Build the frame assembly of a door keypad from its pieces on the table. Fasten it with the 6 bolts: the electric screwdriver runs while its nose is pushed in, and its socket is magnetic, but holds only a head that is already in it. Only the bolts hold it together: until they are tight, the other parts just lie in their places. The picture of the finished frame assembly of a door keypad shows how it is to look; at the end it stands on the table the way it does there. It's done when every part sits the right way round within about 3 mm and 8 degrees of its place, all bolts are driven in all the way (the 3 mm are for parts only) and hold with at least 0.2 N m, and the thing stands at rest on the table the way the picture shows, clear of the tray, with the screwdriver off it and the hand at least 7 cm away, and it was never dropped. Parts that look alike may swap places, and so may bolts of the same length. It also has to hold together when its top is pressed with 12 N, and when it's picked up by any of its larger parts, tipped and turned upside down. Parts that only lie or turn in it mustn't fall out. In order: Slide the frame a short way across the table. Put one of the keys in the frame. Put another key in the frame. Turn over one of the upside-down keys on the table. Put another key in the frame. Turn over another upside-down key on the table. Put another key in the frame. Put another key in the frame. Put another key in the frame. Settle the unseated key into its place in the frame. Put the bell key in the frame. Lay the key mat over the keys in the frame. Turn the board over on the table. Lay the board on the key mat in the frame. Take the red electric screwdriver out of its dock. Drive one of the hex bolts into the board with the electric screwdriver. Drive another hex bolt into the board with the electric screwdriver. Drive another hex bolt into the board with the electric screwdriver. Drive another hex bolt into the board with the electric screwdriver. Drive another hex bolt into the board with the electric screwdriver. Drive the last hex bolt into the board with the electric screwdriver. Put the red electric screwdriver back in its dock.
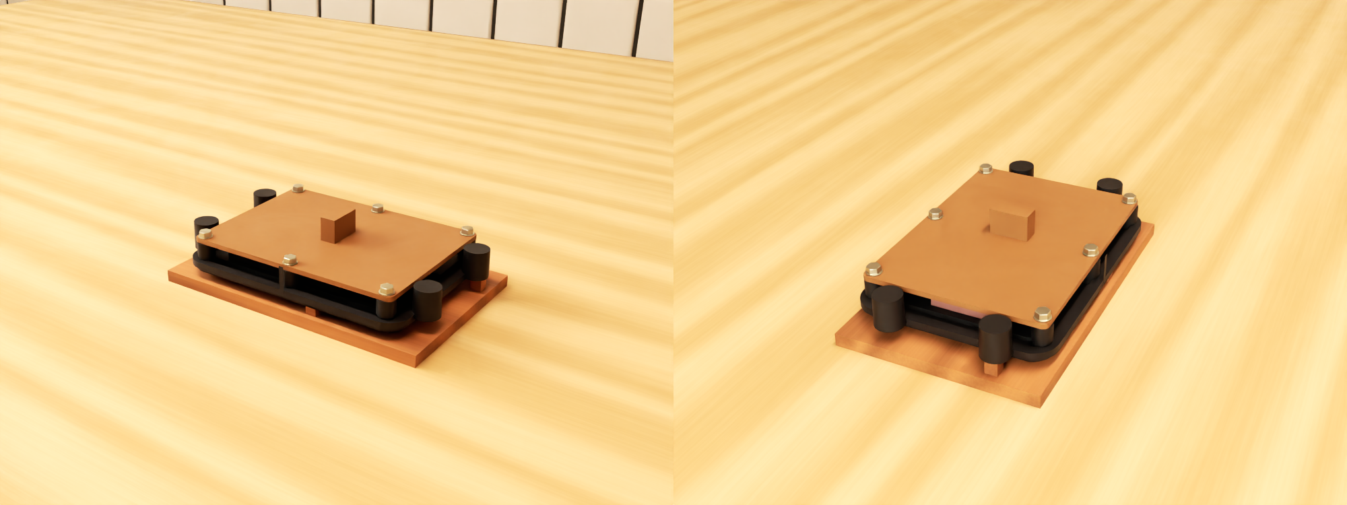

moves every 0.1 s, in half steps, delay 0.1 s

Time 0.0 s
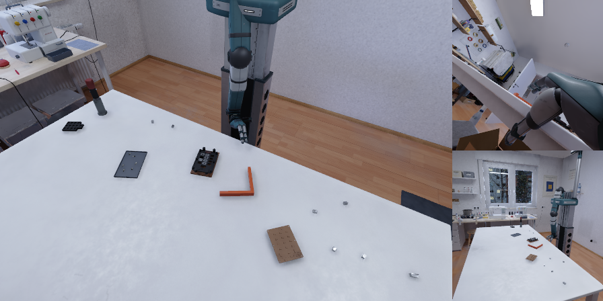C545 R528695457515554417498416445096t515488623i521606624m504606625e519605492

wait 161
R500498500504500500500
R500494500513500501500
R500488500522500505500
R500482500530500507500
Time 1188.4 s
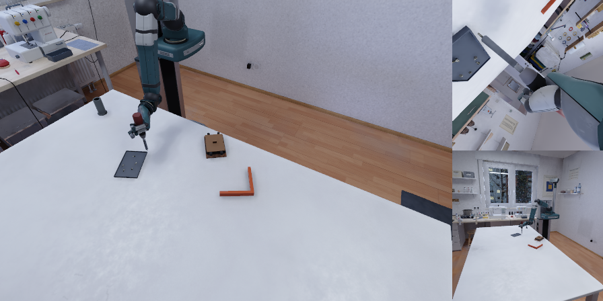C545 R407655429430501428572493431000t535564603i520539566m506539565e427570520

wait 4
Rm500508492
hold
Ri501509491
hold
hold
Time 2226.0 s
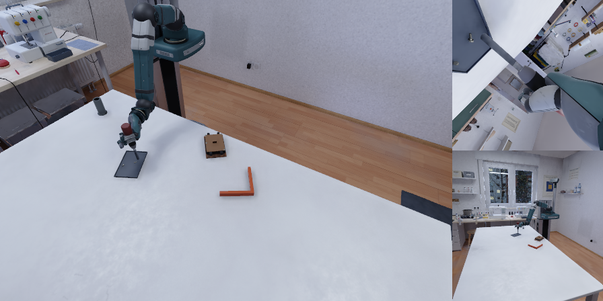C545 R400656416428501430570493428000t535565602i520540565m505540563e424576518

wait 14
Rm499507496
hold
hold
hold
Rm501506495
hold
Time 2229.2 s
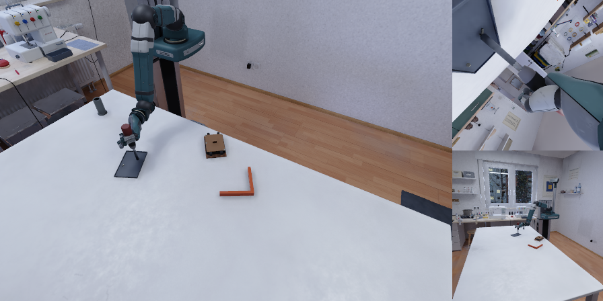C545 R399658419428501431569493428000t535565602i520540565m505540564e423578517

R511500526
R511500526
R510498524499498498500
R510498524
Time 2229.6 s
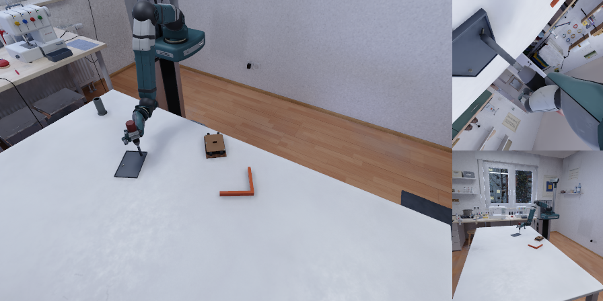C545 R402659425428501430570494429000t535565602i520540565m505540564e424575518

R508500516
hold
R498498501
R498494501
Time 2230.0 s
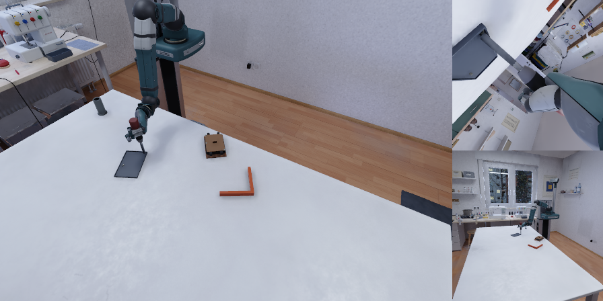C545 R403659428429501430570493429000t535565602i520540565m505540564e425574518

R500490500500500500500
R500488500
R504488501
R513488502500498500500
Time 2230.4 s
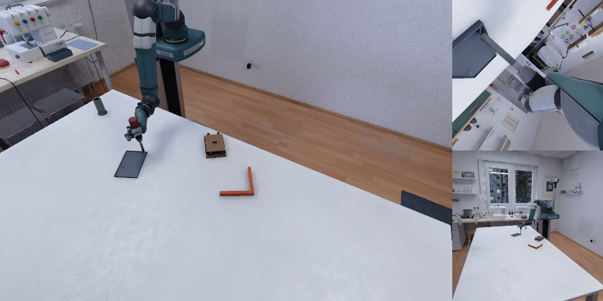C545 R403657428429501430570493429000t535565602i520540565m505540564e425573519

R517492500
R515498501502498499500
R511500502
hold
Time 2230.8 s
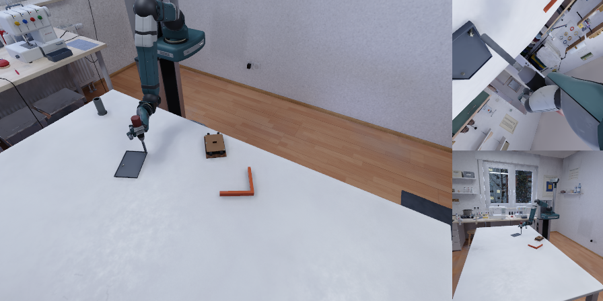C545 R406656428430500428571494430000t535565602i520540565m505540564e426571519

R502498499499500498500
R500498500
hold
hold
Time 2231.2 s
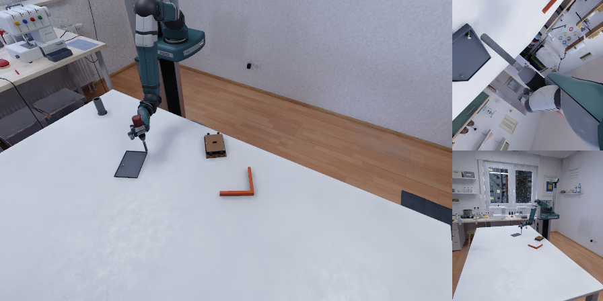C545 R407656428430501428572493431000t535565602i520540565m505540564e427571519

hold
hold
hold
hold
hold
hold
Rm500506495
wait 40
Rm501506495
hold
hold
hold
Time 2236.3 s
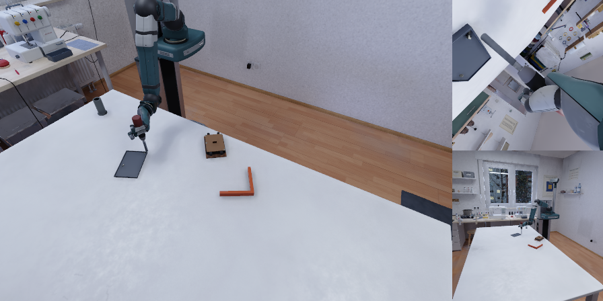C545 R407656428430501428572493431000t535565602i520540565m506540563e427571519

hold
Rm500506495
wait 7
Rm499506496
R497500497504500499500
R490502491508502493500
R483506483514502487500
R477510476522504484500
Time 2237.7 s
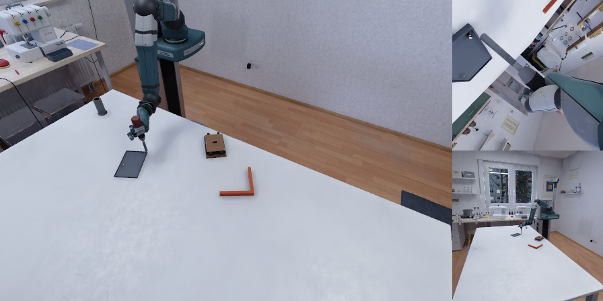C545 R406656427430504429571494430000t535565602i520540565m505540564e426571519

R472512474525506481500
R472516476526506478500m501506495
R473520478526508478500
R473520478526508478500
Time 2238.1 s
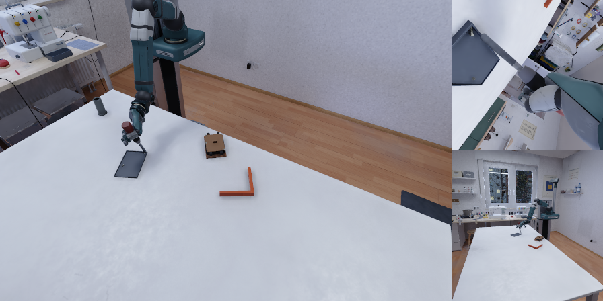C545 R400661422429525434568497426000t535565602i520540565m505540564e424568521

R474520481526508478500
R475522483526510478500
R476522485524510479500
R476524487524510479500
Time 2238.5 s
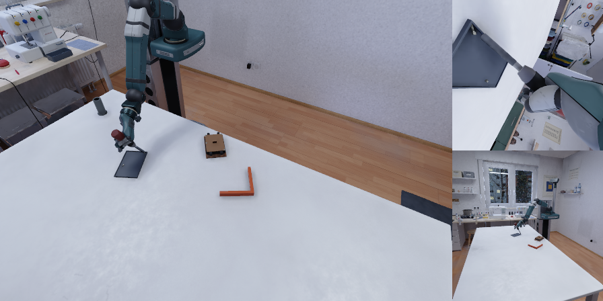C545 R394667418430547446562501422000t535565602i520540565m506540564e421568521

R477528489526512478500
R478528493524512479500
R480528496525512481500
R480528498523512481500
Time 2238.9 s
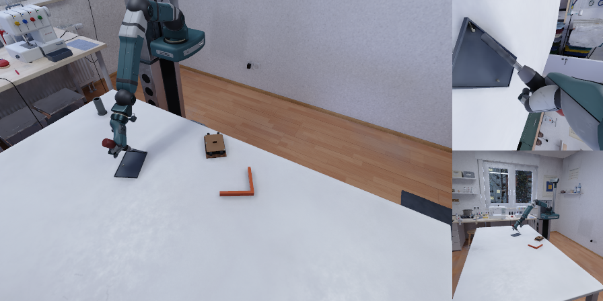C545 R388674416435566462555508417000t535565602i520540565m506540564e419573520

R480526498521514482500
R485520499518512485500
R492516503515508488500
R502516506510504492500
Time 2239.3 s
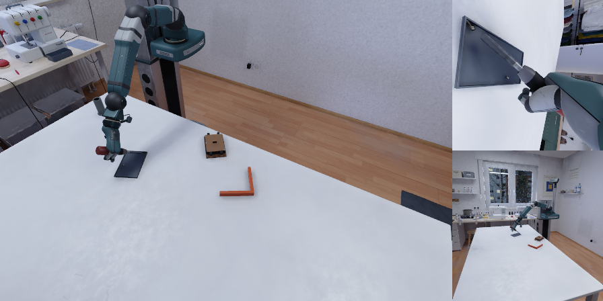C545 R383680417441578480549515414000t535565602i520540565m506540564e416579518

R506514504
hold
R504500501499500498500
hold
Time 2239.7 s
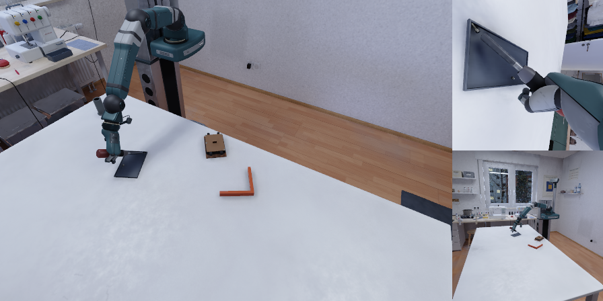C545 R383684418443581485548518414000t535565602i520540565m506540564e415582518

Ri501509493
Rm500506496
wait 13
Rm500506495
hold
hold
hold
hold
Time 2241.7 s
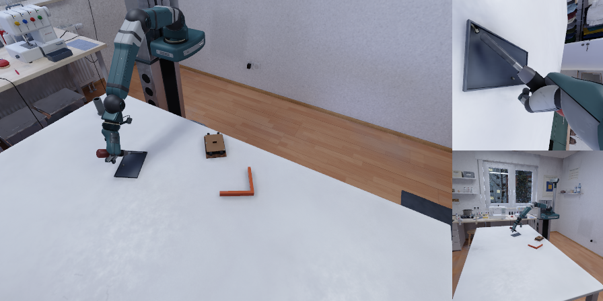C545 R383684418443581485547517414000t535565602i520540564m505540563e415582518

Ri502509494
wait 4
Ri501509494
Rm500506496
hold
hold
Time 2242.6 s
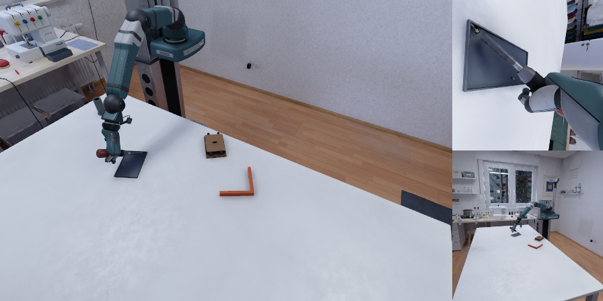C545 R383684418443581485547517414000t535565602i521540565m505540564e415582518

hold
hold
hold
Ri501509494
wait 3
R504498501
R505500502
R508502504500498500500
R508502504
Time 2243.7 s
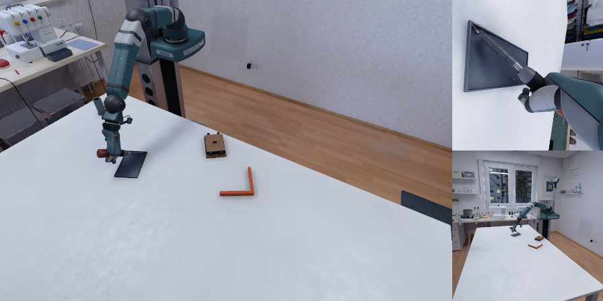C545 R384684418443581485548517414000t535565602i520540565m505540564e416582518

R507502502i500509493m500506495
R507500502
R505500502
R504502501
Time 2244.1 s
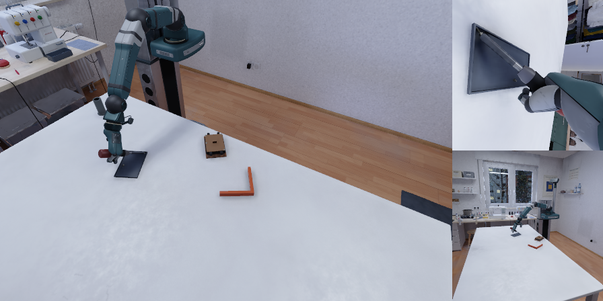C545 R385685419443580484548517414000t535565602i520540564m505540564e416582518

R504504501
Ri502509494
hold
hold
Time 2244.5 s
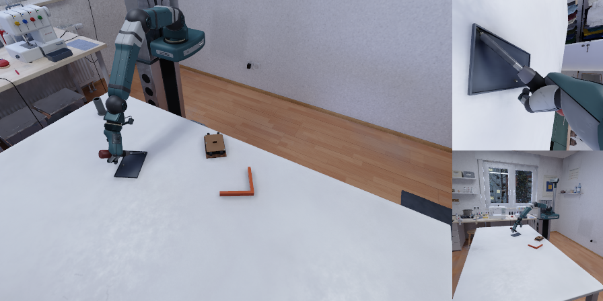C545 R385685419443581484548517414000t535565602i520540565m505540564e416582518

R503500501
Rm501506495
hold
hold
hold
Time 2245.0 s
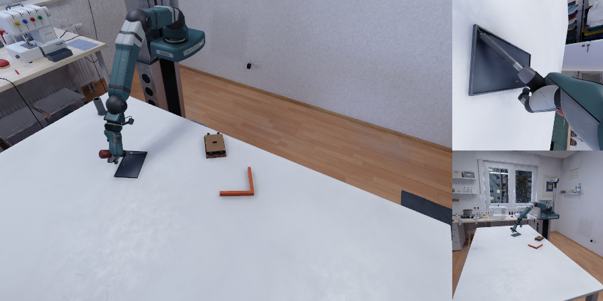C545 R385685419443581484548517414000t535565602i520540565m506540564e416582518

hold
hold
hold
hold
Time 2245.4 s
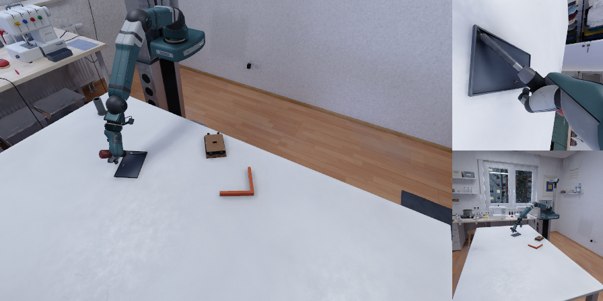C545 R385685419443581484548517414000t535565602i520540565m506540564e416582518

hold
hold
Rm500506495
hold
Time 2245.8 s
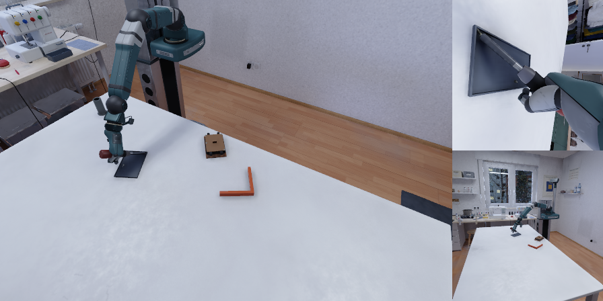C545 R385685419443581484548517414000t535565602i520540565m505540564e416582518

hold
hold
hold
hold
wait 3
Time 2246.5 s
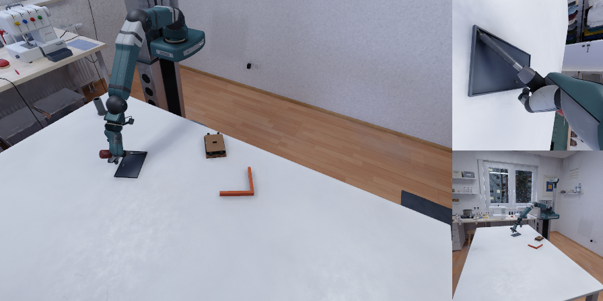C545 R385685419443581484548517414000t535565602i520540565m505540564e416582518

hold
Ri502509494
hold
hold
hold
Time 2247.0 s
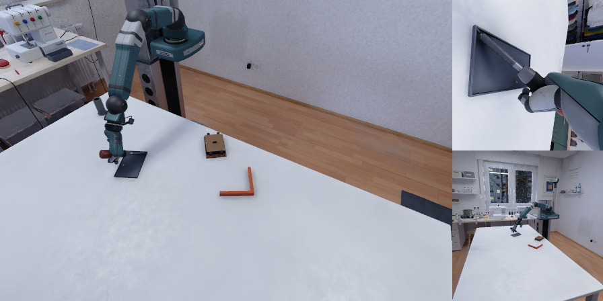C545 R385685419443581484548517414000t535565602i521540565m505540564e416582518

hold
hold
hold
Ri501509494
hold
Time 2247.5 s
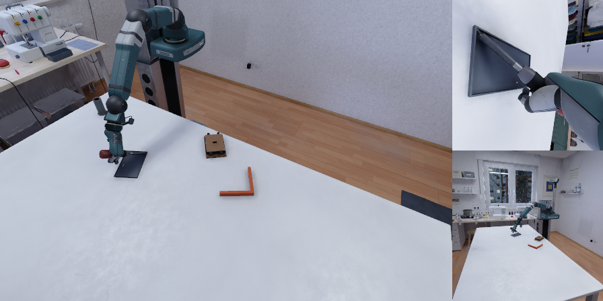C545 R385685418443581484548518414000t535565602i520540565m505540564e416582518

hold
hold
hold
hold
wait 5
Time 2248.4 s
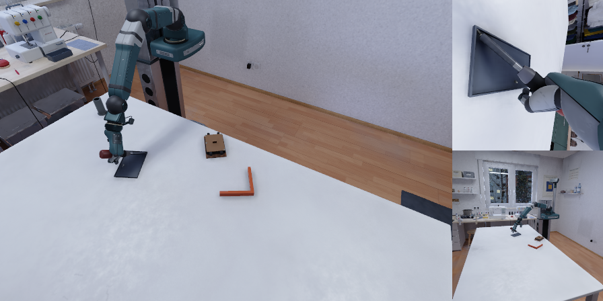C545 R385685418443581484548518414000t535565602i520540565m505540564e416582518

hold
hold
hold
hold
Rm501505495
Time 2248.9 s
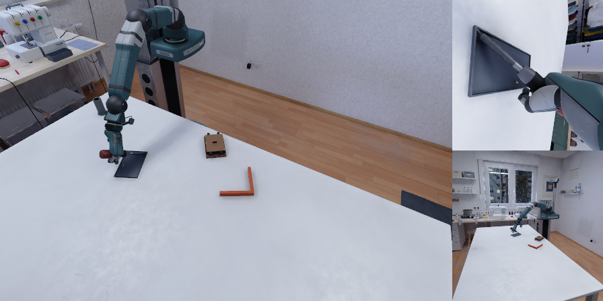C545 R385685419443581484548518414000t535565602i520540565m505540564e416582518

hold
hold
hold
hold
hold
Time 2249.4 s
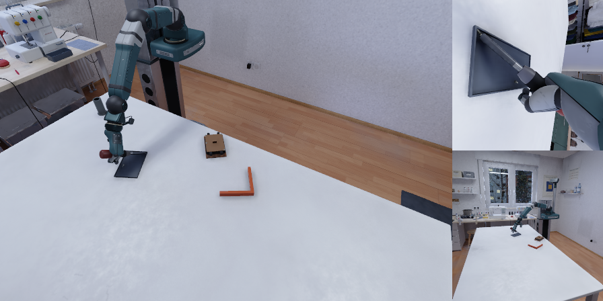C545 R385685419443581484548518414000t535565602i520540565m506540564e416582518

hold
Rm500505495
hold
hold
hold
